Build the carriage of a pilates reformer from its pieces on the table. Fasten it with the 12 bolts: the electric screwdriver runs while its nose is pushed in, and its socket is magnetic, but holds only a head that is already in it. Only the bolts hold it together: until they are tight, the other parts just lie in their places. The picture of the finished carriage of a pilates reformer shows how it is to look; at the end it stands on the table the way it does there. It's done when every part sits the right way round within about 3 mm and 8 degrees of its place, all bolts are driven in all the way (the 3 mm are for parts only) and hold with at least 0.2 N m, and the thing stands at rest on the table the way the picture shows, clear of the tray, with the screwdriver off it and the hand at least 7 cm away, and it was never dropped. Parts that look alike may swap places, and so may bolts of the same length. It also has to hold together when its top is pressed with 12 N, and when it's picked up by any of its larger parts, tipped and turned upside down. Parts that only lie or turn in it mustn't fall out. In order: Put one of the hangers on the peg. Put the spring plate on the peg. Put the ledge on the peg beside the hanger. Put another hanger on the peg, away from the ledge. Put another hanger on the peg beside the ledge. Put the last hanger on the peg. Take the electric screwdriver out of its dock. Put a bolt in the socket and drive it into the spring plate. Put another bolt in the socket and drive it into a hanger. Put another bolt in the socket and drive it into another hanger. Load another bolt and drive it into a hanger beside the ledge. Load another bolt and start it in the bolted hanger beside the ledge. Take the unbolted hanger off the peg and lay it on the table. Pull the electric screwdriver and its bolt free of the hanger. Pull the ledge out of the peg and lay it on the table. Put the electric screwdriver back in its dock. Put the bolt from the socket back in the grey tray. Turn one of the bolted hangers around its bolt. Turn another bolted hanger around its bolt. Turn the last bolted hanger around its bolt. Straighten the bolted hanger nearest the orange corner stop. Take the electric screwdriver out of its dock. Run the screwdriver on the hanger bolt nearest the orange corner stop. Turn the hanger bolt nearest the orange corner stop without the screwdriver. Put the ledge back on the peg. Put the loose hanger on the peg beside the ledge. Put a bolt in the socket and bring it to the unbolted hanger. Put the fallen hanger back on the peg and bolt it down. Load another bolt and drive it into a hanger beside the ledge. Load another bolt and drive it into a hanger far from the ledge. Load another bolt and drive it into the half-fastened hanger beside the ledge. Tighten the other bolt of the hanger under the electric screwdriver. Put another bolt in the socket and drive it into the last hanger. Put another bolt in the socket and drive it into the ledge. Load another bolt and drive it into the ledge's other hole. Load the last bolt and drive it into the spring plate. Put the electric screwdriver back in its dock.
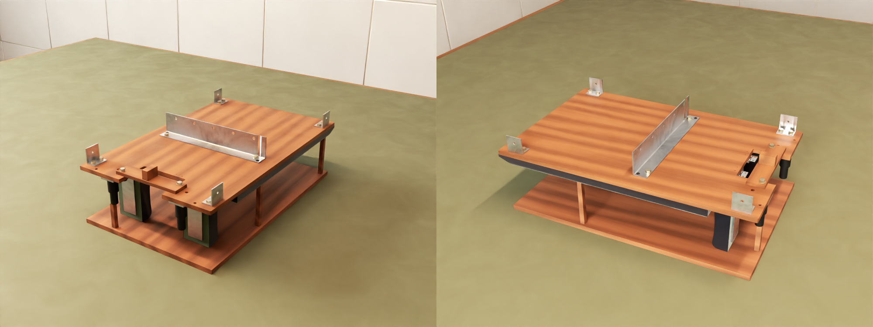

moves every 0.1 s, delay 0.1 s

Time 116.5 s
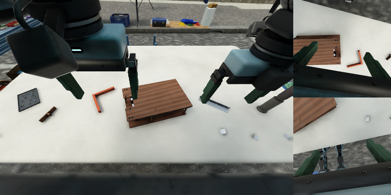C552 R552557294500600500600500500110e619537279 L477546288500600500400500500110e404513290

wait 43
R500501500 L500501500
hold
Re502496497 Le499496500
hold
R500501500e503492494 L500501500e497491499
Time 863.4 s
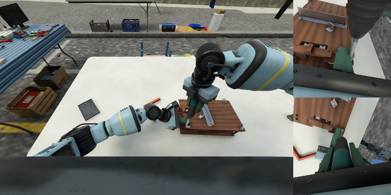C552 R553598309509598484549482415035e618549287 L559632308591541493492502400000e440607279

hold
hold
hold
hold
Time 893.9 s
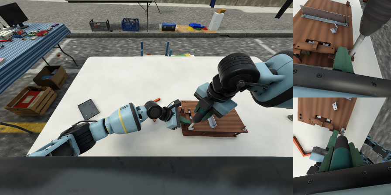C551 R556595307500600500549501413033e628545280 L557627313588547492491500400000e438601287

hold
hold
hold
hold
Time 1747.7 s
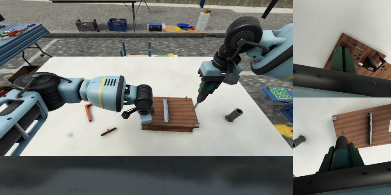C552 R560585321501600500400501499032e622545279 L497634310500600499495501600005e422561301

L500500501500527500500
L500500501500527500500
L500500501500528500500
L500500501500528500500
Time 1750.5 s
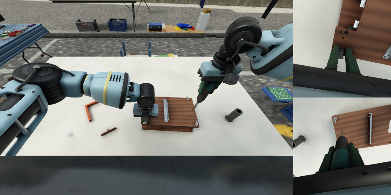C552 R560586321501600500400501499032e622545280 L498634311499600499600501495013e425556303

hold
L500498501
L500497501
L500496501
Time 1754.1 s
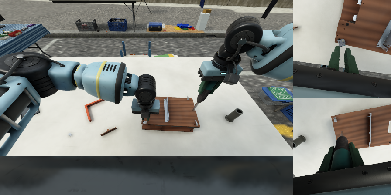C552 R560585321501600500400501499032e622545279 L498622309499600499600501495013e424548303

hold
hold
hold
hold
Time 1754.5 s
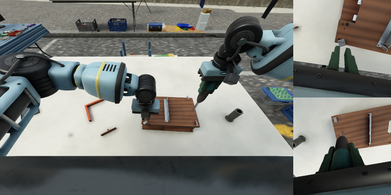C552 R560585321501600500400501499032e622545279 L498622309499600499600501495013e424548303

hold
hold
hold
hold
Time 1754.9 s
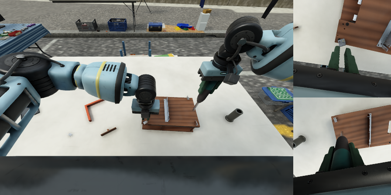C552 R560585321501600500400501499032e622545279 L498622309499600499600501495013e424548303

hold
hold
hold
hold
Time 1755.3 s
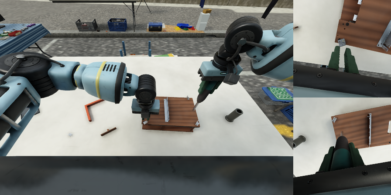C552 R560585321501600500400501499032e622545279 L498622309499600499600501495013e424548303

hold
hold
hold
hold
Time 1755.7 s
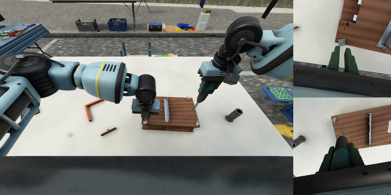C552 R560585321501600500400501499032e622545279 L498622309499600499600501495013e424548303

hold
hold
hold
hold
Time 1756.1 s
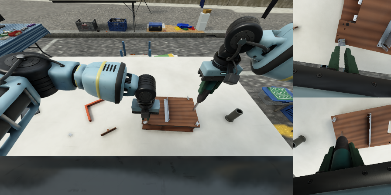C552 R560585321501600500400501499032e622545279 L498622309499600499600501495013e424548303

hold
hold
hold
hold
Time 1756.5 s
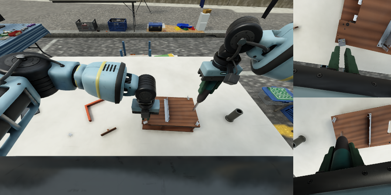C552 R560585321501600500400501499032e622545279 L498622309499600499600501495013e424548303

hold
hold
hold
hold
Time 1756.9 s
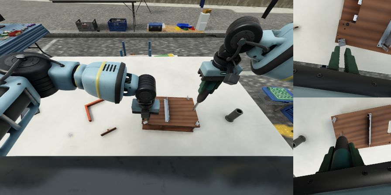C552 R560585321501600500400501499032e622545279 L498622309499600499600501495013e424548303

hold
hold
hold
hold
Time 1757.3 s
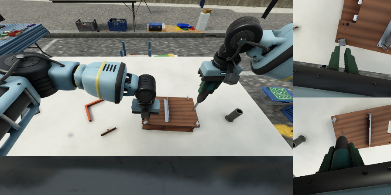C552 R560585321501600500400501499032e622545279 L498622309499600499600501495013e424548303

L499499500500500500509
L498496500
L495494501500500499500
L485498502498498498500
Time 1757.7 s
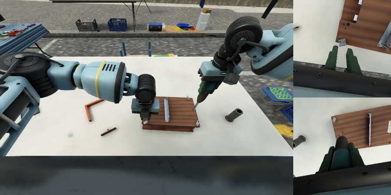C552 R560585321501600500400501499032e622545279 L497621309499600499600501495022e422548303

L474504503494495497500
L464512504490492495500
L459516504487490494500e456514485
L457519503484488493500
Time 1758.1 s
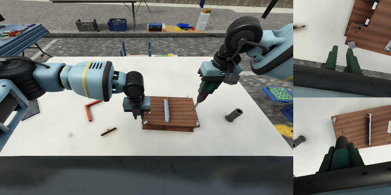C552 R560585321501600500400501499032e622545279 L485624310505599489600495504022e406552298

L457518502482486493500
L457518502480486494500
L458517503480486495500
L458517503479487496500e483514486
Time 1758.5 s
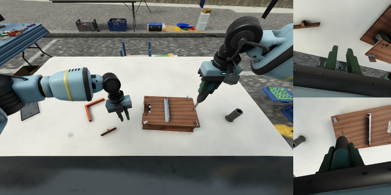C552 R560585321501600500400501499032e622545279 L465632312521590462595490529022e392560290

L457516503480488497500
L457516503481489498500
L458518503483491498500
L466518500487494499500
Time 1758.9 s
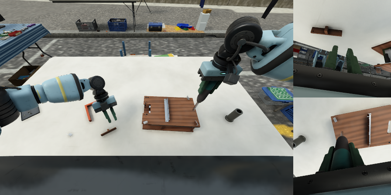C552 R560585321501600500400501499032e622545279 L446639313533575443588496546022e389567285

L475518496492496500500
L488514494496498500500
L498509495
L503505497
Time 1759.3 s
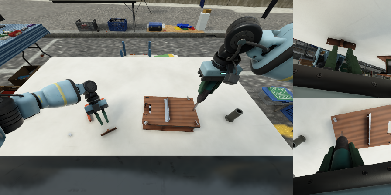C552 R560585321501600500400501499032e622545279 L440645311536570438586500550022e389571284

L502503498e501497502
hold
hold
hold
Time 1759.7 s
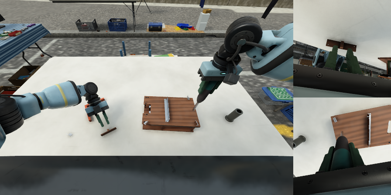C552 R560585321501600500400501499032e622545279 L440646311536570438587500550022e389571284

hold
hold
hold
hold
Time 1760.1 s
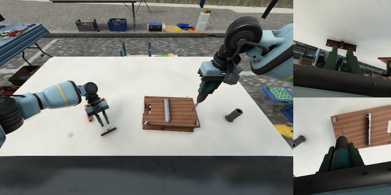C552 R560585321501600500400501499032e622545279 L440646311536570439587500550022e389571284

hold
hold
hold
hold
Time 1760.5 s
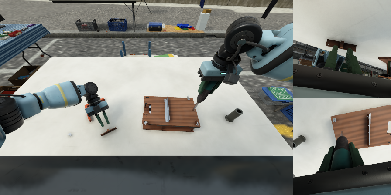C552 R560585321501600500400501499032e622545279 L440646311536570439587500550022e389571284

hold
hold
hold
hold
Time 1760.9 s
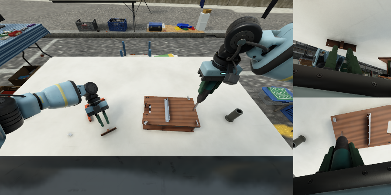C552 R560585321501600500400501499032e622545279 L440646311536570439587500550022e389571284

hold
hold
hold
hold
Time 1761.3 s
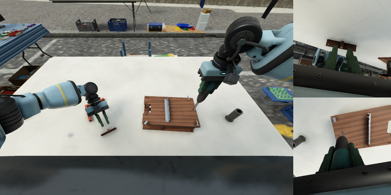C552 R560585321501600500400501499032e622545279 L440646311536570439587500550022e389571284

hold
hold
hold
hold
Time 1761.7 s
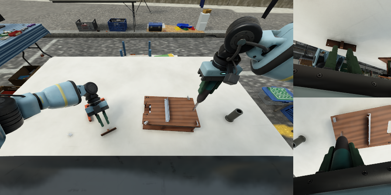C552 R560585321501600500400501499032e622545279 L440646311536570439587500550022e389571284

hold
hold
hold
hold
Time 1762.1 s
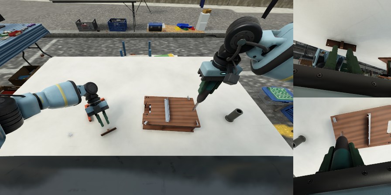C552 R560585321501600500400501499032e622545279 L440646311536570439587500550022e389571284

hold
hold
hold
hold
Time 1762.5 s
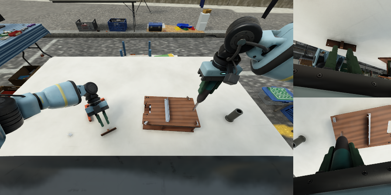C552 R560585321501600500400501499032e622545279 L440646311536570439587500550022e389571284

hold
hold
hold
hold
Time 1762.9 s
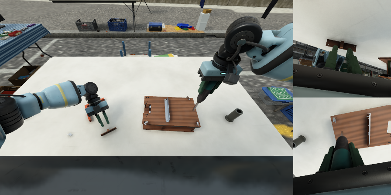C552 R560585321501600500400501499032e622545279 L440646311536570439587500550022e389571284

hold
hold
hold
hold
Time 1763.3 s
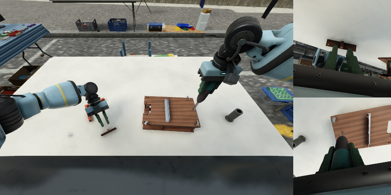C552 R560585321501600500400501499032e622545279 L440646311536570439587500550022e389571284

hold
hold
hold
hold
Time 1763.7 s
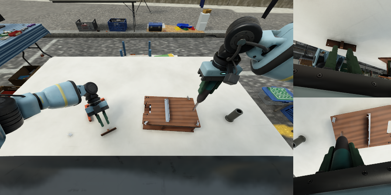C552 R560585321501600500400501499032e622545279 L440646311536570439587500550022e389571284

hold
hold
hold
hold
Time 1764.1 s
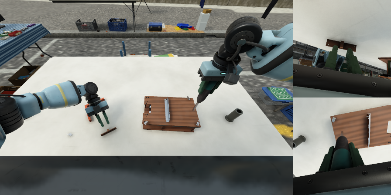C552 R560585321501600500400501499032e622545279 L440646311536570439587500550022e389571284

hold
hold
hold
hold
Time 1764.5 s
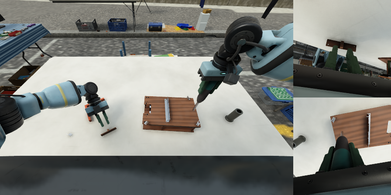C552 R560585321501600500400501499032e622545279 L440646311536570439587500550022e389571284

hold
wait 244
L500501499
L501504497
L502506495
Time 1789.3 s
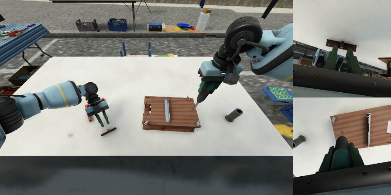C552 R560585321501600500400501499032e622545279 L440647310536570439587500550022e389571284

L503506495
L502505496
hold
L500501499
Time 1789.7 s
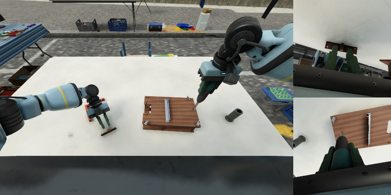C552 R560585321501600500400501499032e622545279 L441649309536570439587500550022e389572284

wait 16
L500501500
L501502499
L502503497
L503506495
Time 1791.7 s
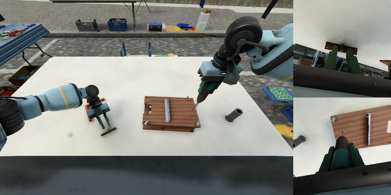C552 R560585321501600500400501499032e622545279 L442649308536570439587500550022e389573283

L503508493
L503507494
L503504496
L502502498
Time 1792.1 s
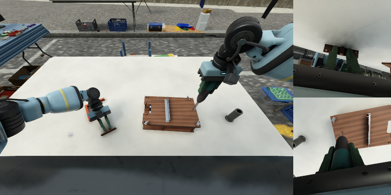C552 R560585321501600500400501499032e622545279 L443652306536570439587500550022e389574283

hold
L500500500500500500478
hold
hold
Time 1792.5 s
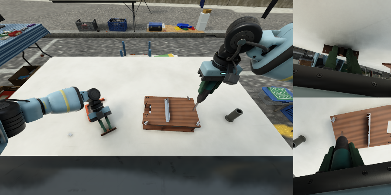C552 R560585321501600500400501499032e622545279 L443652306536570438587500550008e389574283

hold
hold
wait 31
L500498500
L500493500
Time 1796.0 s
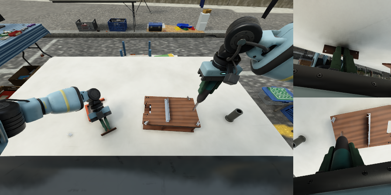C552 R560585321501600500400501499032e622545279 L443652306536570438587500550007e389574283

L501486500500499501500
L503479501499496503500
L507476503497490507500
L512477506494481512500e496485503
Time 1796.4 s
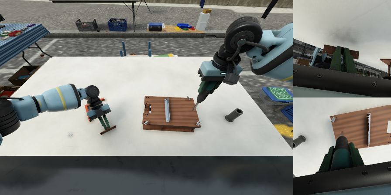C552 R560585321501600500400501499032e622545279 L446643307537571440580508559007e386570282

L516481507491474515500
L518486508490471517500
L519489508490471517500e503490505
L519491509489470516500
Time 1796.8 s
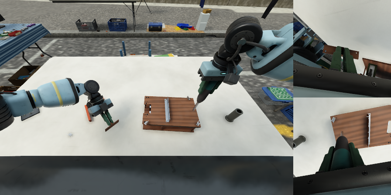C552 R560585321501600500400501499032e622545279 L452638310542573446550531581007e386565284

L518492509488469516500
L517493508487469516500e503491505
L517493507487470515500
L516494507487469514500
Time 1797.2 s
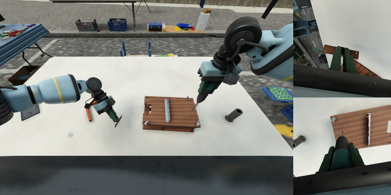C552 R560586321501600500400501499032e622545280 L460635314548574453501553585007e388561286

L515494507486469513500e502490503
L515493507486469513500
L515493507485469512500
L515494507485469511500
